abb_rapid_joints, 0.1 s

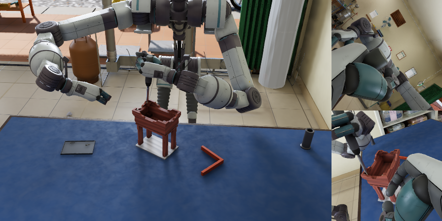R joints 99 65 -75 91 136 -85 -25, 603 -309 1020, -66 28 -70, 44 90 -6, 2, tips 24 42 133, 27 75 135, 9 54 93. L joints 61 22 -40 116 120 -52 35, 476 -154 1162, -80 -59 11, -60 80 -10, 0, tips 48 -80 125, 30 -52 80, 8 -50 80. Torso joints 440. Base. Camera 1868 71 1803, -83 -7 -55, -8 100 0
T_ROB_R: MoveAbsJ [99.3,65.2,-75.1,90.7,136.4,-85.3,-25.3], vmax, fine, tool0;
T_ROB_R: g_MoveTo 2.5;
T_ROB_R: Set_thumb [23.9,41.6,133.1];
T_ROB_R: Set_index [27.0,74.8,135.1];
T_ROB_R: Set_middle [8.9,54.2,92.6];
T_ROB_L: MoveAbsJ [61.5,22.0,-39.5,115.9,120.0,-52.2,34.9], vmax, fine, tool0;
T_ROB_L: g_MoveTo 0.0;
T_ROB_L: Set_thumb [47.6,-80.1,125.4];
T_ROB_L: Set_index [30.0,-52.4,80.2];
T_ROB_L: Set_middle [7.7,-50.2,80.4];
Set_torso [440.2];
Set_base [0.0,0.0,0.0];

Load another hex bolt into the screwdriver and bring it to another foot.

T_ROB_R: g_MoveTo 1.9;
T_ROB_R: Set_thumb [23.7,41.6,133.1];
T_ROB_R: Set_index [27.0,74.4,135.1];
T_ROB_R: Set_middle [9.0,54.2,92.2];
T_ROB_L: MoveAbsJ [62.5,22.4,-40.5,116.2,118.5,-52.1,35.8], vmax, fine, tool0;
T_ROB_L: Set_thumb [43.6,-88.1,119.4];
T_ROB_L: Set_index [31.0,-56.4,70.2];
T_ROB_L: Set_middle [7.8,-52.1,75.5];
Set_base [0.0,0.2,0.0];
